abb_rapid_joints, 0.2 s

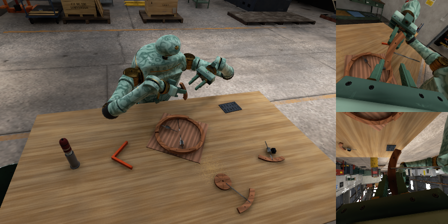R joints 98 51 -40 110 -81 84 125, 514 -113 1064, 6 90 -43, -99 0 -13, 22. L joints 105 34 -52 113 -91 69 -16, 499 -17 1057, 3 -91 -41, -98 -12 18, 42. Torso joints 117. Base. Camera 1116 -678 1631, -59 46 -66, 58 82 6
T_ROB_R: MoveAbsJ [98.4,50.5,-40.3,110.1,-81.1,84.0,124.7], vmax, fine, tool0;
T_ROB_R: g_MoveTo 22.1;
T_ROB_L: MoveAbsJ [104.6,34.5,-51.6,112.9,-90.7,68.9,-15.7], vmax, fine, tool0;
T_ROB_L: g_MoveTo 41.7;
Set_torso [117.0];
Set_base [0.0,0.0,0.0];

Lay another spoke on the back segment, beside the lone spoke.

T_ROB_R: MoveAbsJ [98.5,49.8,-39.7,110.2,-79.9,83.7,127.6], vmax, fine, tool0;
T_ROB_R: g_MoveTo 0.3;
T_ROB_L: MoveAbsJ [104.9,34.3,-51.8,112.9,-91.0,68.9,-13.7], vmax, fine, tool0;
